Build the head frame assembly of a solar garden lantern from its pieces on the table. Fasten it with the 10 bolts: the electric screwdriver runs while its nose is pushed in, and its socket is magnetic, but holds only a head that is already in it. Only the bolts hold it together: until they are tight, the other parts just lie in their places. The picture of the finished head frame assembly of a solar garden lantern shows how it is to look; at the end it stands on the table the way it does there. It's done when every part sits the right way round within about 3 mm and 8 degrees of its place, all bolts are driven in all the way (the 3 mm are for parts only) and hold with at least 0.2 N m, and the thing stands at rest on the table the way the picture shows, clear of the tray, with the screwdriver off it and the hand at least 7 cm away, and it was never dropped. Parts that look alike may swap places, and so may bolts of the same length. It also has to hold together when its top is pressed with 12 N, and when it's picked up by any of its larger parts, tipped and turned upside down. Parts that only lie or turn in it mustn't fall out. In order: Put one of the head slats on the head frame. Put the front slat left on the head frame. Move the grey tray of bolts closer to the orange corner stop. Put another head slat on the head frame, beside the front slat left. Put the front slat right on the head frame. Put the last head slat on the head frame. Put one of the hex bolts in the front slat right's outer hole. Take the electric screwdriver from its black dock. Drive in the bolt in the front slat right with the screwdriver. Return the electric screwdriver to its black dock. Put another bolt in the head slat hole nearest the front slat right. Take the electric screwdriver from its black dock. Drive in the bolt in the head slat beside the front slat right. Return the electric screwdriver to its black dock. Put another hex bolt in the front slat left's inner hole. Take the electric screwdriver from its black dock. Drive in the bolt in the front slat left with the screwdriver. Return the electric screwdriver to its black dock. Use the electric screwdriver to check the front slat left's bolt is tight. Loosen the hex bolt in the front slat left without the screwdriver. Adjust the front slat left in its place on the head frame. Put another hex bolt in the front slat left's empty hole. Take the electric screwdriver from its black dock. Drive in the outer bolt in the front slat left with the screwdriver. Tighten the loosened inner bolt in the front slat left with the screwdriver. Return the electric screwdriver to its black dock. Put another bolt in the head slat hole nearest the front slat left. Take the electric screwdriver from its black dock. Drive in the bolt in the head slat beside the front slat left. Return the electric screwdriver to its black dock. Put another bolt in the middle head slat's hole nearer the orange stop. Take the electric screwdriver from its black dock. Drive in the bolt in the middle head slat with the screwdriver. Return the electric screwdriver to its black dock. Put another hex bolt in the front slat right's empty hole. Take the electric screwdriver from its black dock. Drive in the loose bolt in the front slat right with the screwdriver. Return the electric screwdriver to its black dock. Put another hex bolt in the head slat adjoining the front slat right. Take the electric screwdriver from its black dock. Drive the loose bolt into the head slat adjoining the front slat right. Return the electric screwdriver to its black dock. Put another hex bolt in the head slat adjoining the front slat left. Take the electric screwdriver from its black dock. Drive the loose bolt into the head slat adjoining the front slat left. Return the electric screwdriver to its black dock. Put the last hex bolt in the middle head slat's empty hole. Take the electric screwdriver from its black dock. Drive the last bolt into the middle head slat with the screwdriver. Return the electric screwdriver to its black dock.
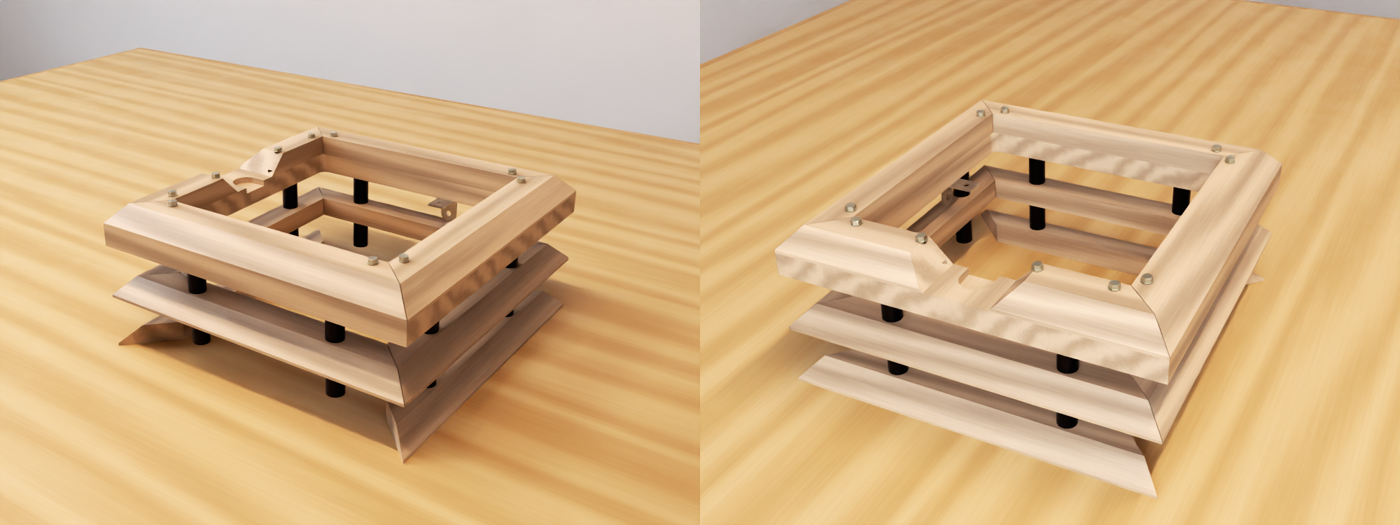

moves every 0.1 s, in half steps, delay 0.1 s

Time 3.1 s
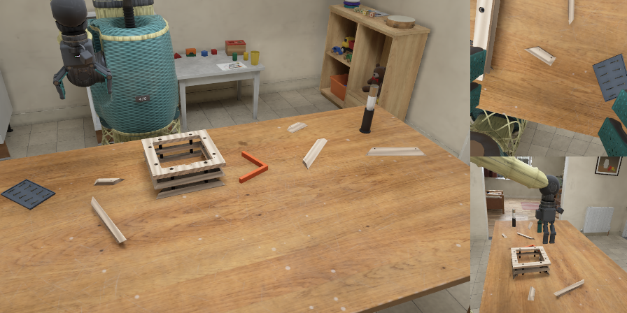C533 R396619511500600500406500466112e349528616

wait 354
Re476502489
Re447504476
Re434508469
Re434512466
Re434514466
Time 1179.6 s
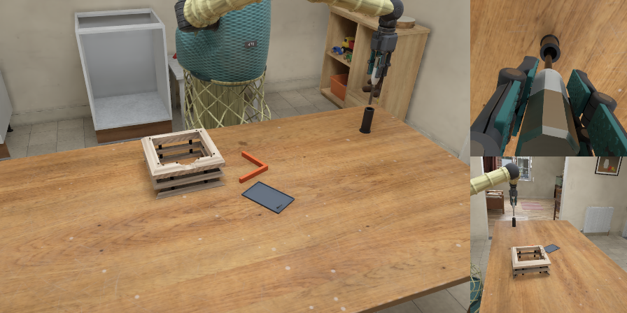C533 R640639623500600500547500412031e528554591

R426488475500512500500e431476466
R413494472501514502500
R405496469501514502500e412478461
R401496467500514500500
R398498467500516500500e405480466
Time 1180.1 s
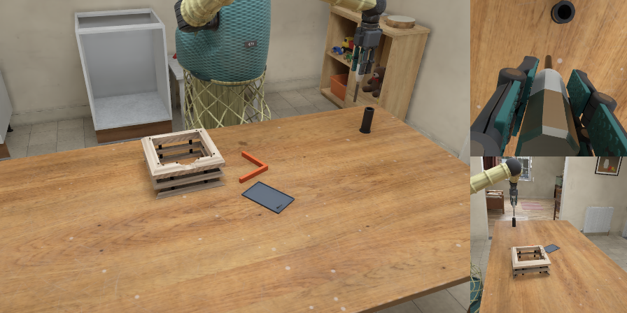C533 R618635615500600500537500407031e503546580

R401498467501516502500
R401498464501516502500e405488474
R404498464501516502500
R403498463501516502500e402490481
R404496464501516502500
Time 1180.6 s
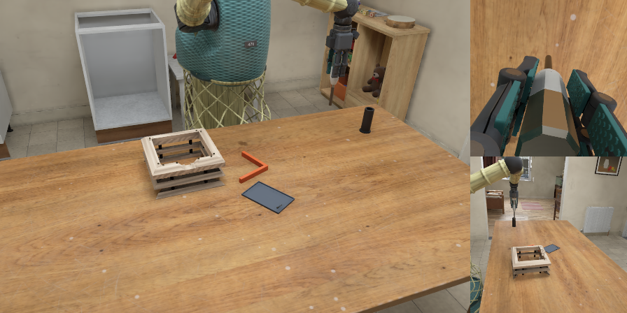C533 R594635606501600500524500403031e483542575

R404498464500516500500e400494488
R401498467498516501500
R398498469500514503500e397500493
R398498469501514502500
R401498467501516502500e393508502
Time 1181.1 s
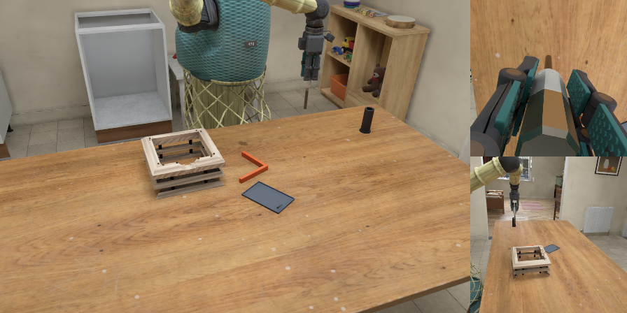C533 R567635598501600500510500400031e455541572

R401498467501516502500
R404496467498516501500e394512509
R403496466498516501500
R400498462501516502500
R399500464501516502500e388528521
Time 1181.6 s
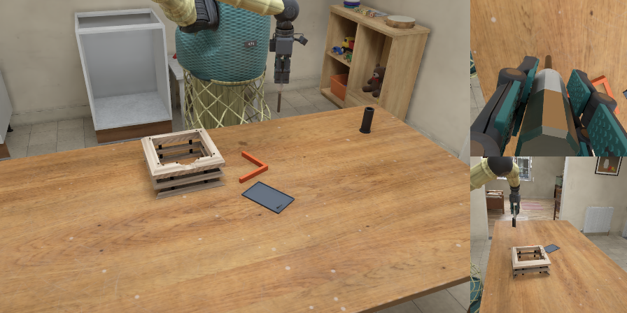C533 R541635589501600500495500400031e425544574

R399498464498516501500
R396496463498516501500e387536532
R400494465501516502500
R402496468501516502500
R402496468500516503500e400548542
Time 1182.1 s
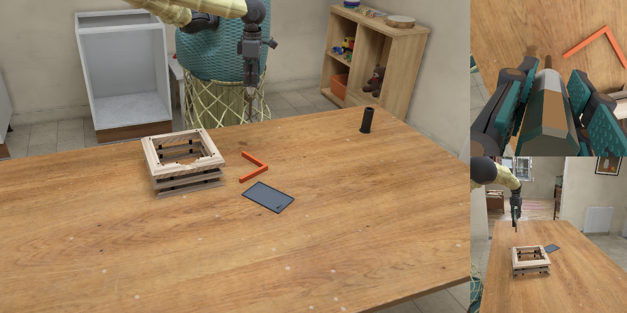C533 R513634579502600501480501402031e395553582

R401494467500516503500
R401496467500516503500
R401496470498516501500
R404494470498514501500e417570550
R404492467501514502500
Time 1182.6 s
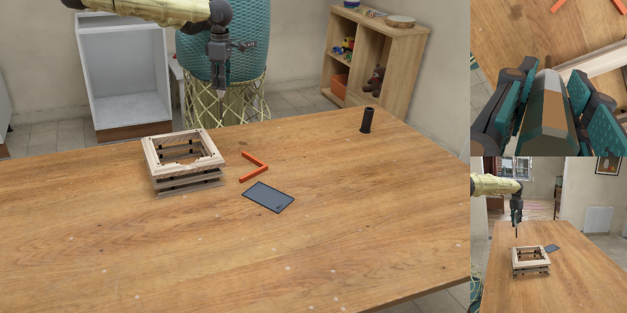C533 R487634571502600500466501406031e368568595

R404498464501516502500
R405500461500516503500
R402500461500516503500
R401498464500516503500
R401498467500516503500
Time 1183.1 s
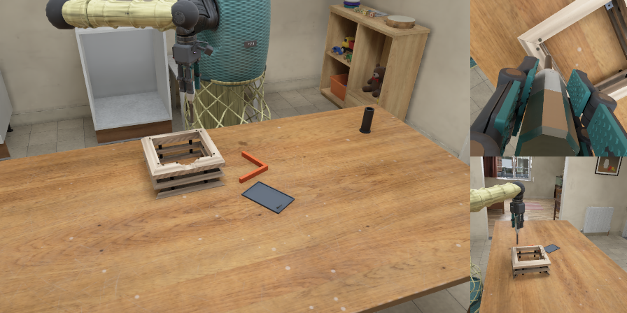C533 R461634561502600501453502412031e350588609

R404496470500516503500
R412496471500514503500
R420498475500514503500
R430500477501512502500
R442502480500510500500
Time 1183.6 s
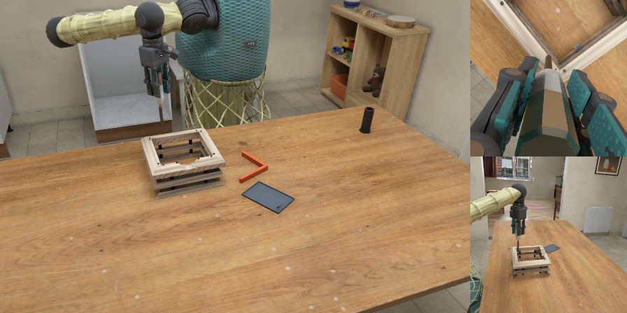C533 R436634554502600501442502419031e341608621

R459512484498506501500
R477522490
R492522496500502503500
R499514498
hold
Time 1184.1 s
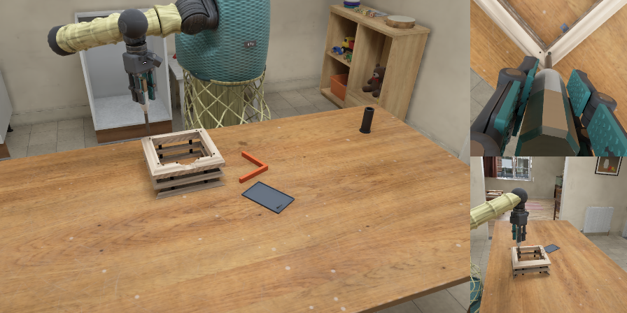C533 R426638550502600501438502422031e339615625

R503498503
hold
hold
hold
hold
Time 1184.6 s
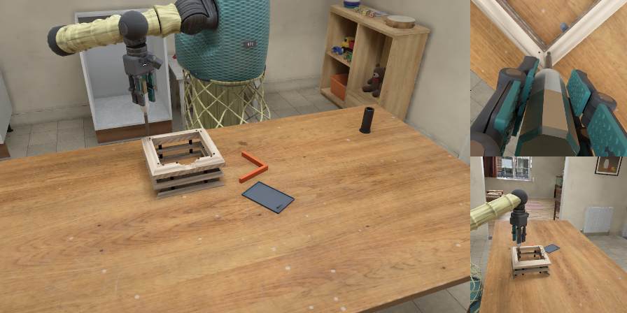C533 R426639550502600501437501422031e339616625

hold
hold
R500498500
hold
hold
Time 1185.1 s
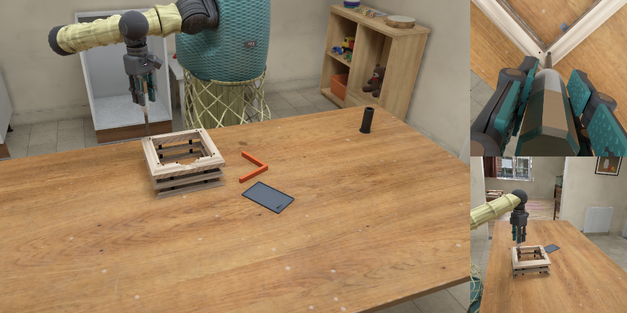C533 R426639550502600501437501422031e339616625

hold
hold
hold
hold
hold
hold
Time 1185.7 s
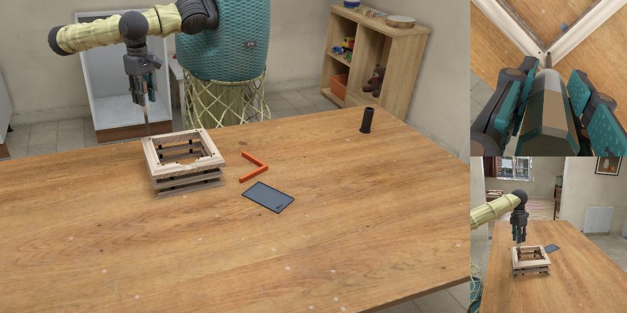C533 R426639550502600501437501422031e339616625

hold
hold
hold
hold
hold
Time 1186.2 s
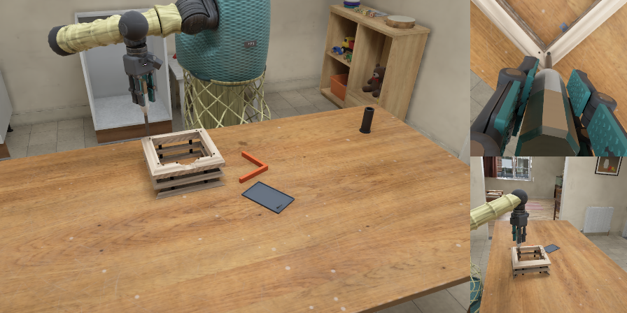C533 R426639550502600501437501422031e339616625

hold
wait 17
R503500500
R504506499
R504508499
R506506498
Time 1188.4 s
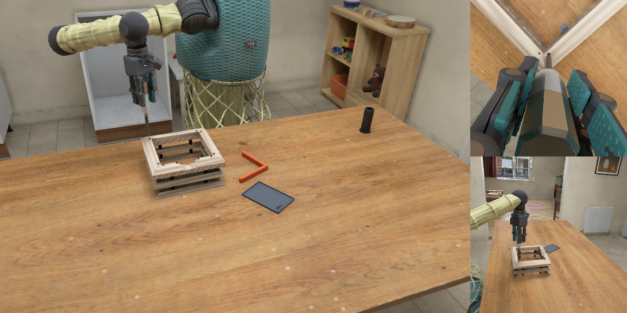C533 R427640550502600501437501422031e339616625

R504504499
R503504500
R501502502
R503502500
R502504499
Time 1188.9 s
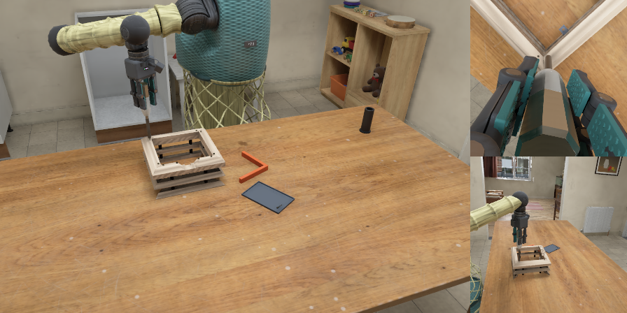C533 R427642549502600501437501422031e339615625

R500506500
R500506500
R500508500
hold
R501508502
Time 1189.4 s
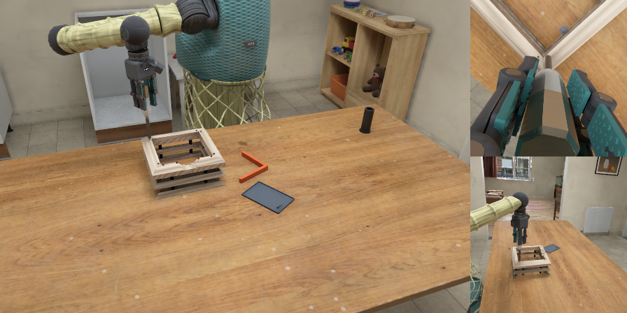C533 R427643549502600501437502422031e339615625

R501506502
R501508502
hold
R500506500
R500506500
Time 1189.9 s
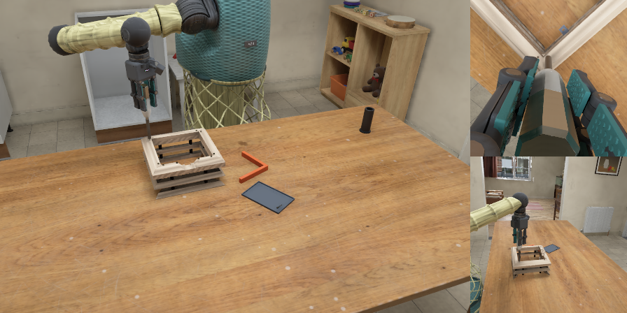C533 R427644549501600500437501422031e339616625

hold
hold
hold
hold
hold
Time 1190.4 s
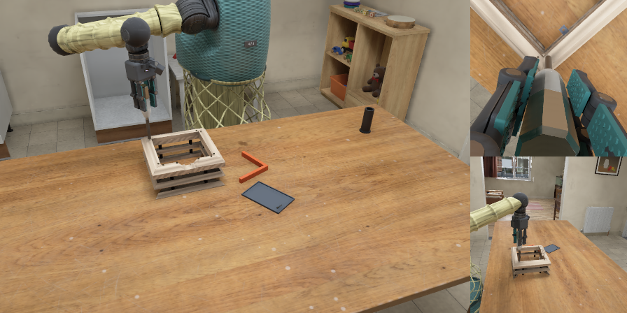C533 R427644549501600501437501422031e339616625

hold
R500506500
hold
R501506502
hold
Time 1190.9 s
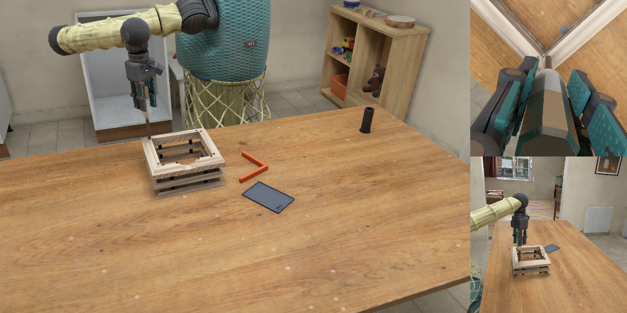C533 R427644549501600501437501422031e339616625

R500506500
hold
hold
hold
R500506500
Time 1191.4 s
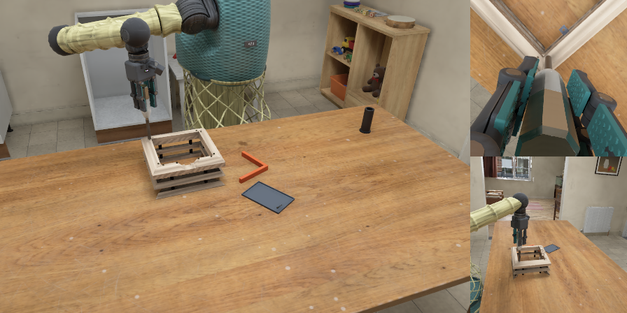C533 R427644549502600501437502422031e339616625

hold
R503508500
hold
hold
R500506500
